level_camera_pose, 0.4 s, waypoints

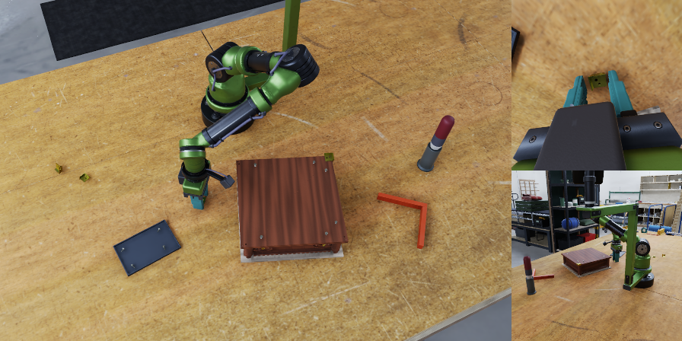R -141 1078 675, 0 100 1, 20 -1 98, 34. Camera 1097, 1 81 58, 100 -1 0
R465770419500600501520499598034

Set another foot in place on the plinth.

R465769419500600500520500598000
